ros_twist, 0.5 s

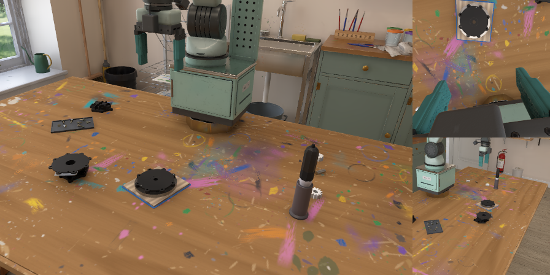R 387 26 333, 0 0 -100, 0 -100 0, 94. Camera 1057 463 545, -80 -37 -47, -43 90 3

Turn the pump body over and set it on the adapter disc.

twist: {linear: {x: 0.009, y: -0.009, z: -0.012}, angular: {x: 0.00, y: 0.00, z: -0.12}}
gripper: {position: 0.076}
